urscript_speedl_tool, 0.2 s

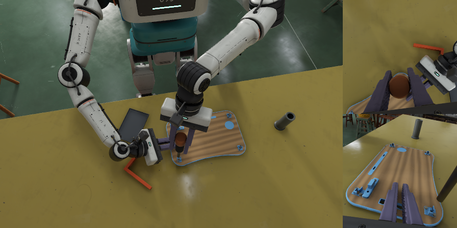R 41 844 285, 84 46 29, 33 0 -94, 9. L 26 650 202, -10 93 -34, -96 0 28, 34. Base. Camera 871, 0 90 44, 100 0 0

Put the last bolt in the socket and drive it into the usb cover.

speedl(in_tool([0.037, -0.001, -0.022, 0.00, -0.03, -0.01]), a=5) # right
rq_move(236) # right
speedl(in_tool([-0.038, 0.064, -0.164, -0.04, 0.00, 0.11]), a=5) # left
rq_move(206) # left
set_base([0.000, 0.000, 0.00])
